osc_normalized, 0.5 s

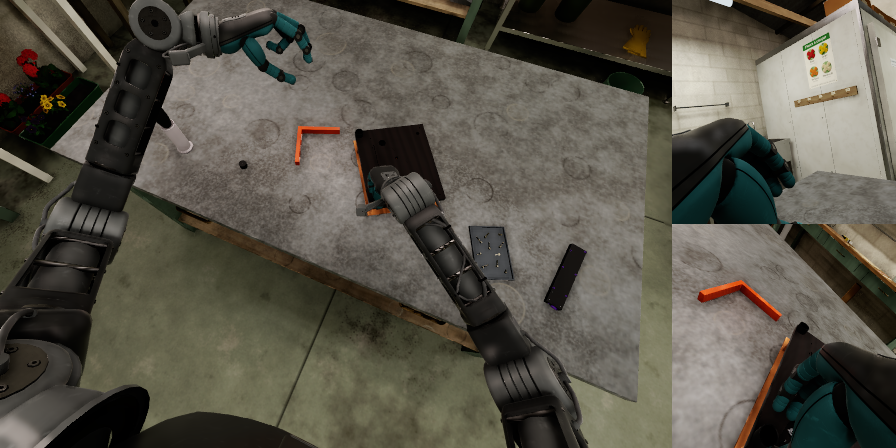R 553 57 87, 0 -1 -100, 87 50 0, 33, tips 15 23 125, 24 70 125, 6 71 126, -10 40 66. L 609 272 354, 15 -69 -70, -72 42 -56, 32, tips 16 -23 125, 23 -70 125, 7 -70 125, -10 -40 66. Base. Camera 211 22 737, 33 14 -93, 40 -92 0

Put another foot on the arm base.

[0.004, -0.024, 0.206, 0.019, -0.007, 0.000, 0.32, 0.000, 0.000, 0.000, 0.000, 0.000, 0.000, 0.000, 0.000, 0.000, 0.000, 0.000, 0.000, -0.032, 0.122, -0.161, 0.103, 0.029, -0.001, 0.32, 0.000, 0.000, 0.000, 0.000, -0.007, 0.000, 0.000, -0.007, 0.000, 0.000, 0.000, 0.000, 0.000, 0.000, 0.000]
